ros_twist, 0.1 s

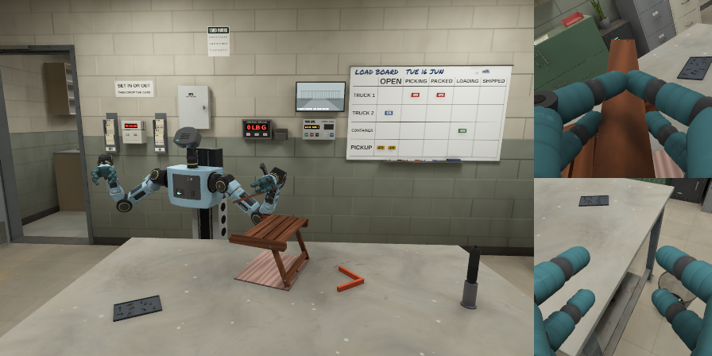R 442 -272 321, 66 67 -34, 71 -70 0, 45, tips 18 -31 131, 19 31 131, -19 31 131, -19 -31 131. L 379 583 336, 99 -3 -11, -7 -92 -39, 0, tips 19 8 127, 19 -5 126, -19 -23 131, -19 24 131. Base. Camera 1580 1153 625, -90 -39 -18, -40 92 0

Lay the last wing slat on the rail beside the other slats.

right_twist: {linear: {x: 0.000, y: 0.000, z: 0.000}, angular: {x: 0.00, y: 0.00, z: 0.00}}
right_gripper: {position: 0.046}
right_thumb: {thumb_x: 0.000, thumb_y: 0.000, thumb_z: 0.000}
right_index: {index_x: 0.000, index_y: 0.000, index_z: 0.000}
right_middle: {middle_x: 0.000, middle_y: 0.000, middle_z: 0.000}
right_ring: {ring_x: 0.000, ring_y: 0.000, ring_z: 0.000}
left_twist: {linear: {x: 0.000, y: 0.000, z: 0.000}, angular: {x: 0.00, y: 0.00, z: 0.00}}
left_gripper: {position: 0.000}
left_thumb: {thumb_x: 0.000, thumb_y: 0.000, thumb_z: 0.000}
left_index: {index_x: 0.000, index_y: 0.000, index_z: 0.000}
left_middle: {middle_x: 0.000, middle_y: 0.000, middle_z: 0.000}
left_ring: {ring_x: 0.000, ring_y: 0.000, ring_z: 0.000}
cmd_vel: {linear: {x: 0.108, y: -0.102}, angular: {z: 0.20}}
